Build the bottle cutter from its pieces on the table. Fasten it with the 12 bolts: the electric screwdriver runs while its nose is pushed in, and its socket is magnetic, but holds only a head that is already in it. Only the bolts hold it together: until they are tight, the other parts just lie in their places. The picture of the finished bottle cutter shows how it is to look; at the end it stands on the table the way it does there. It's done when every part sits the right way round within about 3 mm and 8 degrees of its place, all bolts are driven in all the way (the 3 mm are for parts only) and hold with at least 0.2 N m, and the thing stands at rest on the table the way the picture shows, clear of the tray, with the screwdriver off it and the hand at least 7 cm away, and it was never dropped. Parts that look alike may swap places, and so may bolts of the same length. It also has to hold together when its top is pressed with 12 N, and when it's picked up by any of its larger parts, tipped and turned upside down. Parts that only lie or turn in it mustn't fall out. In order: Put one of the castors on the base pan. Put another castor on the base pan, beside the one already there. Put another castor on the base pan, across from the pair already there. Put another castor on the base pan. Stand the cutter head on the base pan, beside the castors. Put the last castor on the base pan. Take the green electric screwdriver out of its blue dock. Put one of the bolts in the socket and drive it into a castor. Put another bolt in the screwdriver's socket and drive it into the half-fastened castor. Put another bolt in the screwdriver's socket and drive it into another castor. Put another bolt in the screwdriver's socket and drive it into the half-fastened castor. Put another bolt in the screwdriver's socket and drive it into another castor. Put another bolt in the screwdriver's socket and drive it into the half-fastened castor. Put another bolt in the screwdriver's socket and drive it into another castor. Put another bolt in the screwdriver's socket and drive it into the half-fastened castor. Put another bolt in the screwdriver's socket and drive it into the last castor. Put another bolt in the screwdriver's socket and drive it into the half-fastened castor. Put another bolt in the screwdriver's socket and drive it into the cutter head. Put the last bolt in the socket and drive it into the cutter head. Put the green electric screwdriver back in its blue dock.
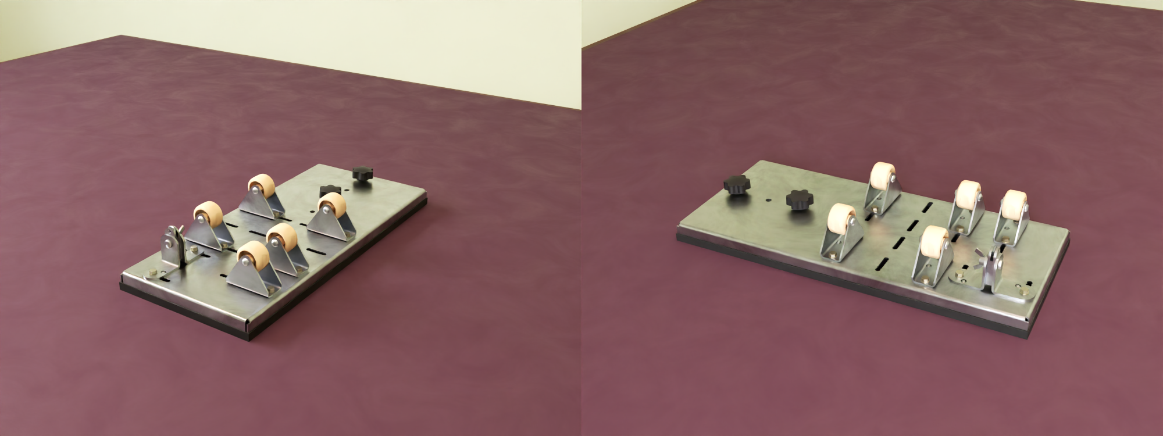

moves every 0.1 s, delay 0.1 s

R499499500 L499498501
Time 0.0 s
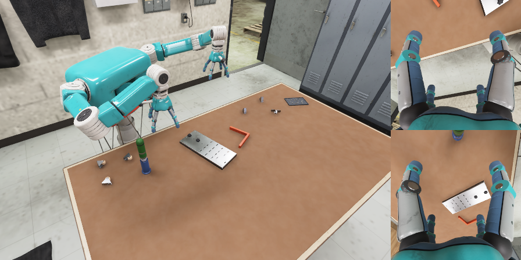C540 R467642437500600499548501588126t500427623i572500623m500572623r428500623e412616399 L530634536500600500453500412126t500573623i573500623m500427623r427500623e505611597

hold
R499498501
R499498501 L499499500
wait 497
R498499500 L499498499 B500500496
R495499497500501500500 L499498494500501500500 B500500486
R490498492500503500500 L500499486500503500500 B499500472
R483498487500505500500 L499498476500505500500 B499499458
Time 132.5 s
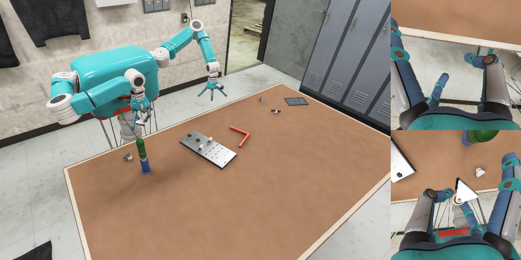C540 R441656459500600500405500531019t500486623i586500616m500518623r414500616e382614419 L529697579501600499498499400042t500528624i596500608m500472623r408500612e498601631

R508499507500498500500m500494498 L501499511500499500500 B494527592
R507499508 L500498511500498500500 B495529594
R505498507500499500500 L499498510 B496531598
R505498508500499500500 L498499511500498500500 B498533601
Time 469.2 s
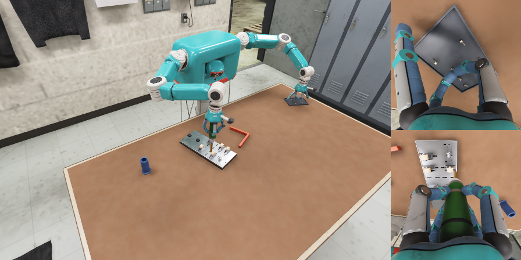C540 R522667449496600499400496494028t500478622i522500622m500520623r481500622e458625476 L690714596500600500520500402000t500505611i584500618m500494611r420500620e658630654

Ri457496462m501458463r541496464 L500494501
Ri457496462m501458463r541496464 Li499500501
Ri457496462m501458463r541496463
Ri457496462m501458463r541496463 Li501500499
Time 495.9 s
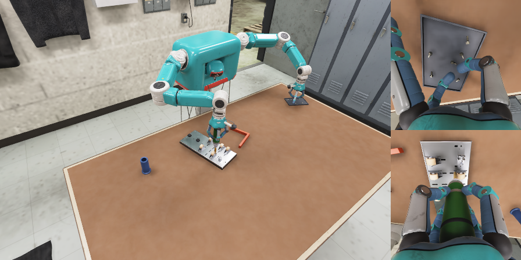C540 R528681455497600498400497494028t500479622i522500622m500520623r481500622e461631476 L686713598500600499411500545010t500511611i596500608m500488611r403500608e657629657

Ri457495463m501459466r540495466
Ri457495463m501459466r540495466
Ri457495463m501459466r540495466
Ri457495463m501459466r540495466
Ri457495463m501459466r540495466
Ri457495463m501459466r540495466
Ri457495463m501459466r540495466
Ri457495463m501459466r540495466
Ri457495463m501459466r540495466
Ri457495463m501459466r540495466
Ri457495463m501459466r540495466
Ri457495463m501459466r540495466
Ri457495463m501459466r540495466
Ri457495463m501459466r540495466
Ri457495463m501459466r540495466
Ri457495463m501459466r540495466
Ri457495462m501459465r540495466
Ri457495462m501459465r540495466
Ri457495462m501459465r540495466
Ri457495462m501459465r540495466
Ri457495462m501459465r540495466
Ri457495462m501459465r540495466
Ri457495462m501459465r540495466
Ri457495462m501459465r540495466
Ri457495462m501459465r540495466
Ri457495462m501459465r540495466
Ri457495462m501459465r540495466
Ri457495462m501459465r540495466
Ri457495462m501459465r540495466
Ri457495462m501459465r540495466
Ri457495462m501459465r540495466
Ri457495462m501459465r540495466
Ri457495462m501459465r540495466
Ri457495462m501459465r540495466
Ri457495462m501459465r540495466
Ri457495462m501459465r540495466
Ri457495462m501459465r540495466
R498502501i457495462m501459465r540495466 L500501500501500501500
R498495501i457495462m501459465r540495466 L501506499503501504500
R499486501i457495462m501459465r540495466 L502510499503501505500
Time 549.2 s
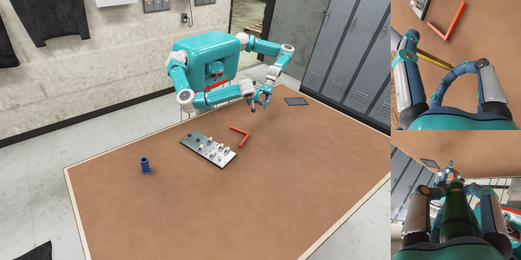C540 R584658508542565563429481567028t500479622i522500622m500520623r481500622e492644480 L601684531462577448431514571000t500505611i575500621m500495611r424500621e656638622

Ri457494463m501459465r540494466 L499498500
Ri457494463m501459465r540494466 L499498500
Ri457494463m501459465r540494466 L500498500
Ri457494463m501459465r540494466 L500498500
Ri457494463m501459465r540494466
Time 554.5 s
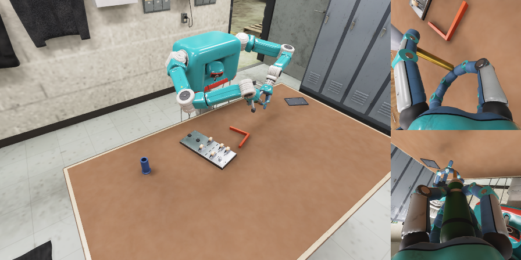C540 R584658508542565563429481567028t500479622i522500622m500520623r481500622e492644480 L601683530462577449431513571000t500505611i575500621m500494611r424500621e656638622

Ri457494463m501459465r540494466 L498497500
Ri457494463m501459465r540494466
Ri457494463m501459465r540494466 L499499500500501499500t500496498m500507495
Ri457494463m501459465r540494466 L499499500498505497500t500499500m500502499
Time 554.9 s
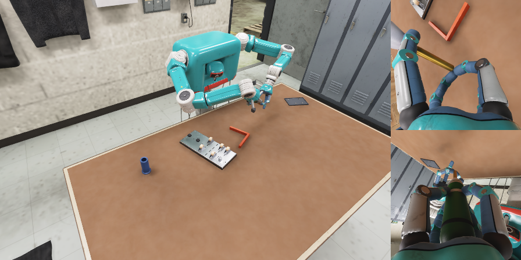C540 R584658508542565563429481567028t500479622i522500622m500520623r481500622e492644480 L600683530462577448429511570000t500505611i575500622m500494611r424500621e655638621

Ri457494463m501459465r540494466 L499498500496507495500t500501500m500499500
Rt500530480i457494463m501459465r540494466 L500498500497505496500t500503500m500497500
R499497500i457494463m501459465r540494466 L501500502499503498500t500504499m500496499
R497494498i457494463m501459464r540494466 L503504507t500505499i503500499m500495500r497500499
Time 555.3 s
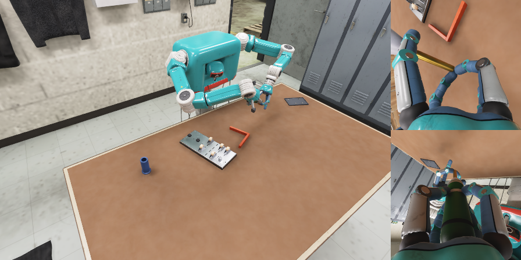C540 R584658508542565563429481567028t500479622i522500622m500520623r481500622e492644480 L600683530462577448435518574001t500507612i575500622m500493611r424500621e655638621

R495491495t500531479i457494463m501460465r540494466 L505509512500499500500i510500495r489500494
R495491494i457494463m501460465r540494466 L506512516i512500494r486500492
R495492494i457494463m501460465r540494466 L507515521501499501500i514500492r486500491
R493493494498499500500i457494463m501459465r540494466 L509520528502497502500i512500491r489500492
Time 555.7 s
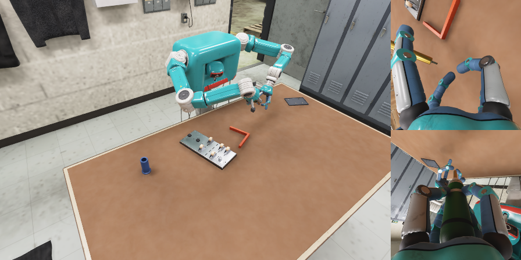C540 R582656506542565563429481567028t500479622i522500622m500520623r481500622e491643479 L603688535462577448435518574009t500511611i585500617m500489611r414500616e656639626

R491495492495497499500i457494463m501459465r540494466 L513523534504493504500i509500493r493500494
R488497490491495499500i457494463m501459465r540494466 L518521536509486507500i504500496r495500496
R484500487488493500500i457494463m501459465r540494466 L524517534515478510500
R480502483485490500500i457494463m501459465r540494466 L531511530520470512500i503500497
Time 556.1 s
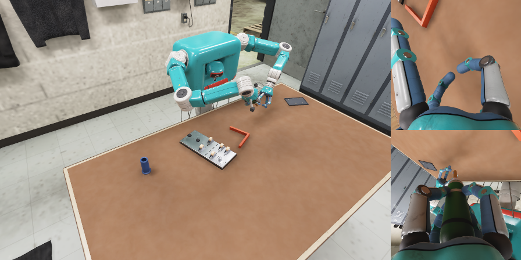C540 R578655502539570559425488565028t500479622i522500622m500520623r481500622e489641478 L610697549464579450423504564010t500512611i593500611m500489611r405500609e657641639

R476502481482488500500i457494463m501459465r540494466 L535507529523464514500t500500501
R475502480481487501500i457494463m501459465r540494466 L537505529524460514500i506500495e501484520
R475502480482486502500i457494463m501459465r540494466 L537504529523459512500
R474503479482485503500i457494463m501459465r540494466 L538504528522458511500i503500497
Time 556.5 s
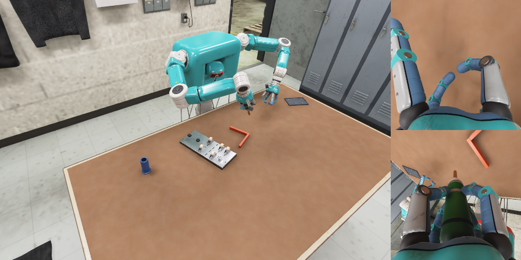C540 R568658493529585545414502551028t500479622i522500622m500520623r481500622e485635477 L625701562471587461404473511010t500512611i594500611m500489611r404500608e658636650

R474502479482485503500i457494463m501459465r540494466 L538505529521457510500i502500498
R474502481483484504500i457494463m501459465r540494466 L538505529520456507500
R474502481483484505500i457494463m501459465r540494466 L538505529519455506500
R475503480484484506500i457494463m501459465r540494466 L537504528517455505500
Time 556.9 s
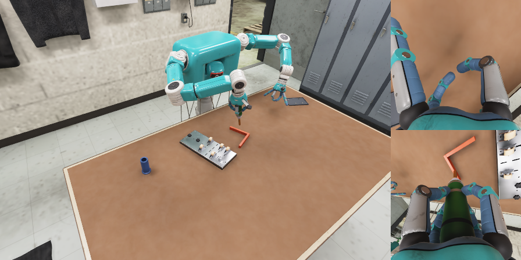C540 R557660483516595526404508528028t500479622i522500622m500520623r481500622e480630475 L642705574481594474425468442010t500512611i595500610m500489611r404500608e657631657

R475503479485484506500i457494463m501459465r540494466 L537504528516454503500
R477502481486484506500i457494462m501459464r540494466e489486499 L537504528516453501500e499491506
R480501484488486506500i457494462m501459464r540494466 L536504528514453500500
R484501487491490506500i457494462m501459465r540494466 L536504528512454498500
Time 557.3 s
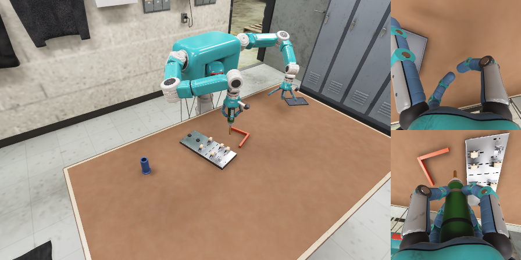C540 R546663474503600507400502504028t500479622i522500622m500520623r481500622e475626475 L659707586490599487482485403010t500512611i595500610m500489611r404500608e657628660

R488501491494493504500i457494463m501459465r540494466 L533505527511458497500
R492503495497495502500i457494463m501459465r540494466 L527505522509465497500
R496504498499498501500i457494462m501459465r540494466 L519504515506475497500
R499503500i457494462m501459465r540494466 L510505508503486498500
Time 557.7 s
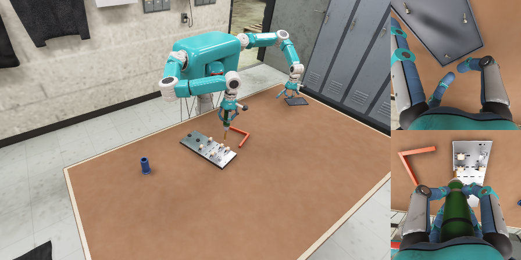C540 R541665470497600500400497494028t500479622i522500622m500520623r481500622e472624475 L672710597498600499539499408010t500512611i595500610m500489611r404500608e656627662

R500501501i457494462m501459465r540494466 L503506503
R500500501i457494462m501459465r540494466 L500504501
R499499501i457494462m501459465r540494466 L499501500
Ri457494462m501459465r540494466
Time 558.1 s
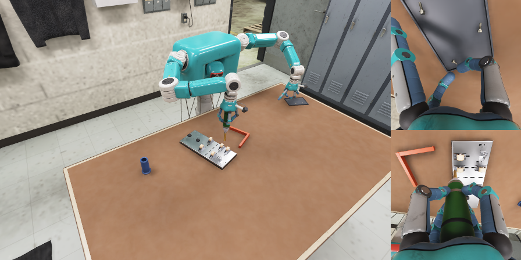C540 R542667470497600499400497494028t500479622i522500622m500520623r481500622e472625475 L674713598499600500546500411010t500512611i595500610m500489611r404500608e656628662

Ri457494462m501459465r540494466
Ri457494462m501459465r540494466
Ri457494462m501459465r540494466
Ri457494462m501459465r540494466
Ri457494462m501459465r540494466
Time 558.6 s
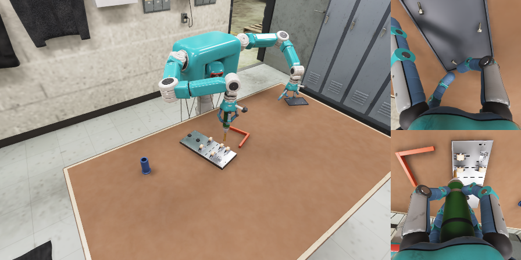C540 R541667470497600499400497494028t500479622i522500622m500520623r481500622e472625475 L674713598499600500545500411010t500512611i595500610m500489611r404500608e656628662

Ri457494463m501459465r540494466
Ri457494463m501459465r540494466 L500499501
Ri457494462m501459465r540494466
Ri457494462m501459465r540494466
Ri457494462m501459465r540494466
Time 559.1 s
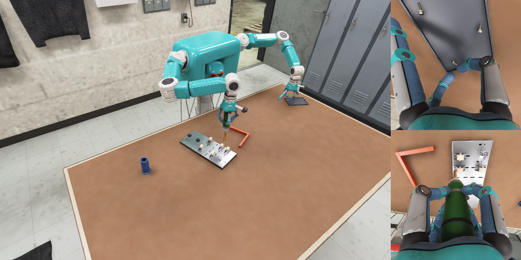C540 R541667470497600499400497494028t500479622i522500622m500520623r481500622e472625475 L674713598499600500545500411010t500512611i595500610m500489611r404500608e656628662

Ri457494462m501459464r540494466
Ri457494462m501459464r540494466
Ri457494463m501459465r540494466
Ri457494463m501459465r540494466
Ri457494462m501459465r540494466
R500497501i457494462m501459465r540494466
R499502501i457494462m501459465r540494466
R499508500i457494462m501459464r540494466
R498512500i457494462m501459464r540494466
R499511500i457494463m501459465r540494466
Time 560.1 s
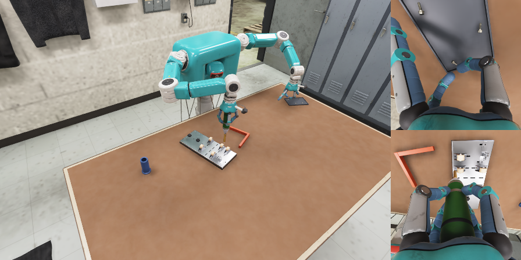C540 R541669470497600500400497494028t500479622i522500622m500520623r481500622e472627475 L674713598499600500545500411010t500512611i595500610m500489611r404500608e656628661

R500509501i457494463m501459465r540494466
R500506501i457494462m501459465r540494466
R499503501i457494462m501459465r540494466
R499501501i457494462m501459465r540494466
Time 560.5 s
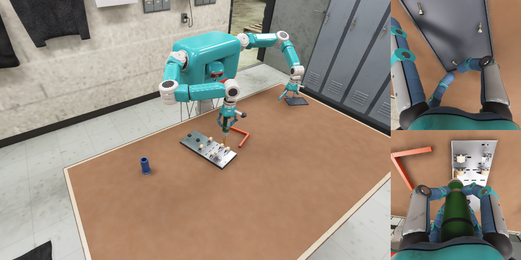C540 R541675470497600500400497494028t500479622i522500622m500520623r481500622e471629475 L674713598499600500545500411010t500512611i595500610m500489611r404500608e656628662

R499500501499500500500i457494462m501459464r540494466
R499499501i457494463m501459465r540494466
R500499501i457494463m501459465r540494466
R500499501i457494462m501459465r540494466
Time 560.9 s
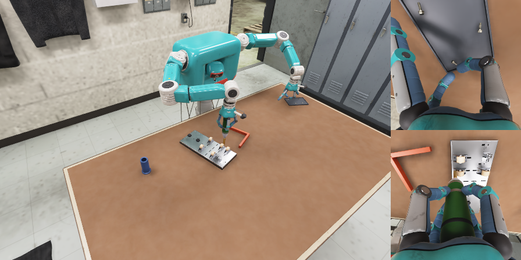C540 R541676470497600499400496494028t500479622i522500622m500520623r481500622e471630475 L674713598499600500545500411010t500512611i595500610m500489611r404500608e656628662

R499499501i457494462m501459465r540494466
R499499501i457494462m501459465r540494466
R499499500i457494462m501459464r540494465
Ri457494463m501459465r540494466
R499499501i457494463m501459465r540494466
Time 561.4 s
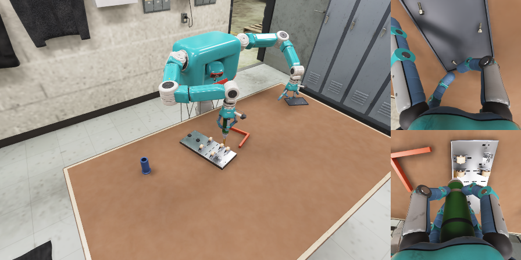C540 R541677470497600499400497494028t500479621i522500622m500520623r481500622e471630475 L674713598499600500545500411010t500512611i595500610m500489611r404500608e656628662

Ri457494463m501459465r540494466
Ri457494463m501459465r540494466
Ri457494463m501459465r540494466
Ri457494463m501459465r540494466
Ri457494463m501459465r540494466
Ri457494463m501459465r540494466
Ri457494463m501459465r540494466
Ri457494463m501459465r540494466
Ri457494463m501459465r540494466
Ri457494463m501459465r540494466
Ri457494463m501459465r540494466
Rt500530480i457494463m501459465r540494466
Ri457494463m501459465r540494466
Ri457494463m501459465r540494466
Rt500531479i457494462m501459464r540494466
R500496500i457494463m501459465r540494466
R500494500i457494463m501459465r540494466
R500493501i457494462m501459464r540494465
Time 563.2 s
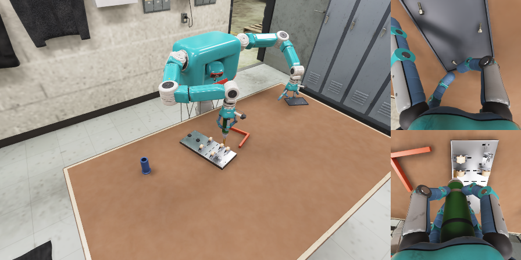C540 R541677470496600499400496494028t500479622i522500622m500520623r481500622e471630475 L674713598499600500545500411010t500512611i595500610m500489611r404500608e656628661

R499494501i457494462m501459464r540494466
R499496501i457494462m501459464r540494465
R499498500i457494462m501459464r540494465
R500499501i457494462m501459464r540494465
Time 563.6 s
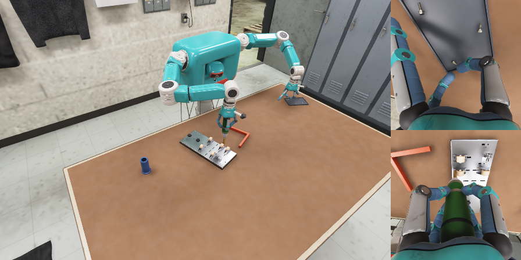C540 R541676470496600499400496494028t500479622i522500622m500520623r481500622e471630475 L674713598499600500545500411010t500512611i595500610m500489611r404500608e656628662

R500499501i457494462m501459464r540494465
R499499501i457494462m501459464r540494465
R499499501i457494462m501459464r540494465
R499499501i457494462m501459464r540494465
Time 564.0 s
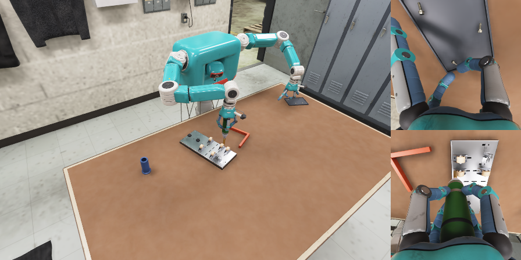C540 R541677470497600499400497494028t500479622i522500622m500520623r481500622e471630475 L674713598499600500545500411010t500512611i595500610m500489611r404500608e656628662

Ri457494462m501459464r540494465
Ri457494462m501459464r540494465
Ri457494462m501459464r540494465
Ri457494462m501459464r540494465
Ri457494462m501459464r540494465
R500499501i457494462m501459464r540494465
R500502501i457494462m501459464r540494465
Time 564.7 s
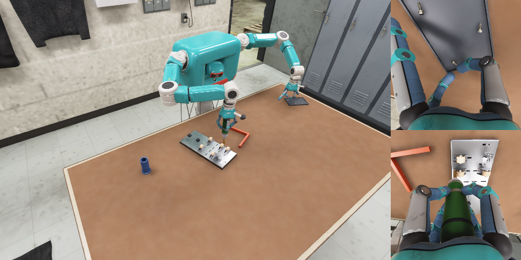C540 R541678470497600499400497494028t500479622i522500622m500520623r481500622e471630475 L674713598499600500545500411010t500512611i595500610m500489611r404500608e656628662

R499504500i457494462m501459464r540494465
R499505500t500531480i457494463m501459465r540494466
R499505500i457494463m501459465r540494466
Rt500530480i457494463m501459465r540494466
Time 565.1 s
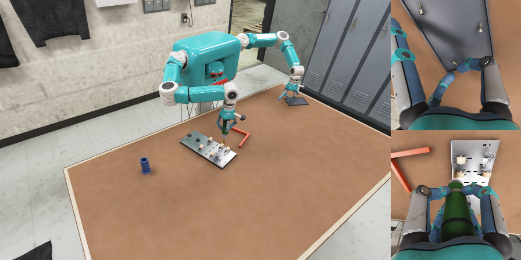C540 R541679470497600499400497494028t500479622i522500622m500520623r481500622e471631475 L674713598499600500545500411010t500512611i595500610m500489611r404500608e656628661

R499504501i457494463m501459465r540494466
Ri457494463m501459465r540494466
R499504500i457494463m501459465r540494466
R498505500t500531479i457494463m501459464r540494466
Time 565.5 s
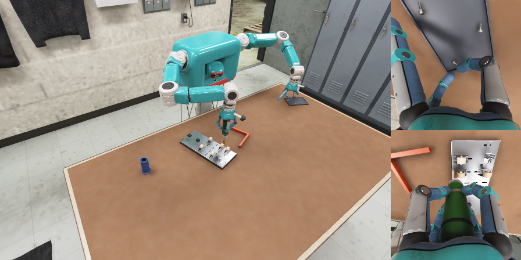C540 R541679470497600499400497494028t500479621i522500622m500520623r481500622e471631475 L674713598499600500545500411010t500512611i595500610m500489611r404500608e656628661

Ri457494463m501459465r540494466
Rt500530480i457494463m501459465r540494466
R499505500i457494463m501459464r540494466
Ri457494463m501459465r540494466
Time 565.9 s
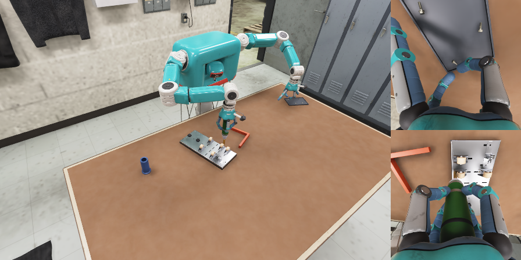C540 R541680470497600498400497494028t500479621i522500622m500520623r481500622e471631475 L674713599499600500545500411010t500512611i595500610m500489611r404500608e656628661

Ri457494463m501459465r540494466
Rt500531480i457494463m501459465r540494466
R499505500i457494463m501459465r540494466
Ri457494463m501459465r540494466
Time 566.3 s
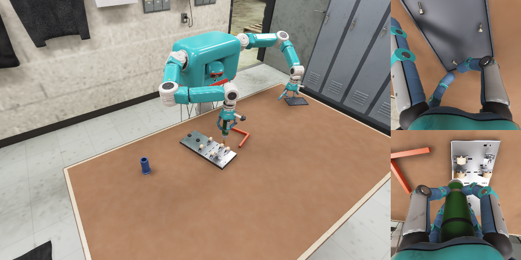C540 R541680470497600498400497494028t500479622i522500622m500520623r481500622e471632475 L674713598499600500545500411010t500512611i595500610m500489611r404500608e656628661

R498506501t500530480i457494463m501459465r540494466
Ri457494463m501459465r540494466
R498505500i457494463m501459465r540494466
Ri457494463m501459465r540494466
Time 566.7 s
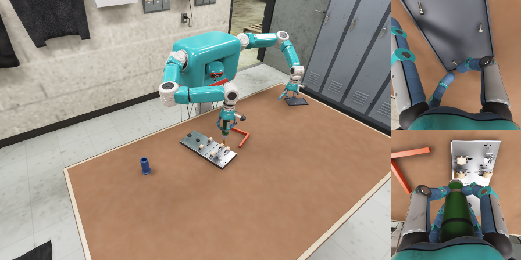C540 R541680470497600498400497494028t500479621i522500622m500520623r481500622e471632475 L674713599499600500545500411010t500512611i595500610m500489611r404500608e656628661

Ri457494463m501459465r540494466
Ri457494463m501459465r540494466
Ri457494463m501459465r540494466
R499506500i457494463m501459465r540494466
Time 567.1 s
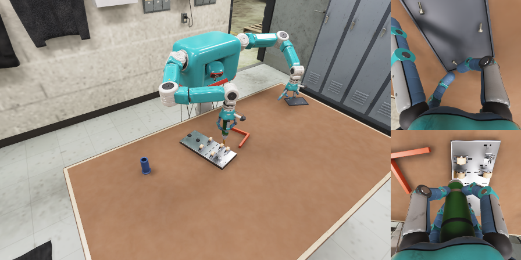C540 R541680470497600498400497494028t500479621i522500622m500520623r481500622e471632475 L674713599499600500545500411010t500512611i595500610m500489611r404500608e656628661

Ri457494463m501459465r540494466
R498505501i457494463m501459465r540494466
Ri457494463m501459464r540494466
Ri457494463m501459464r540494466
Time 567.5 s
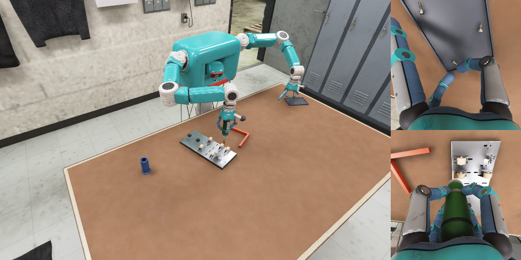C540 R541680470497600498400497494028t500479621i522500622m500520623r481500622e471632475 L674713599499600500545500411010t500512611i595500610m500489611r404500608e656628662

R499506500i457494463m501459465r540494466
Ri457494463m501460465r540494466
Ri458494463m501460465r540494466
Ri457494463m501460465r540494466
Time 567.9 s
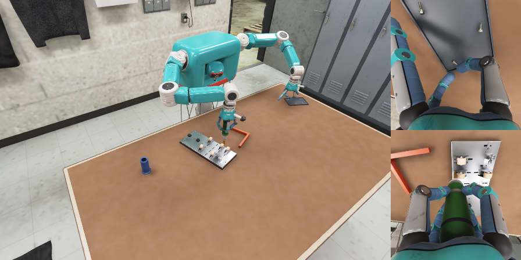C540 R541680470497600498400497494028t500479621i522500622m500520623r481500622e471632475 L674713599499600500545500411010t500512611i595500610m500489611r404500608e656628662

Ri457494463m501460465r540494466
Ri458494463m501460465r540494466
Ri458494463m501460465r540494466
Rt500531479i458494463m501460465r540494466
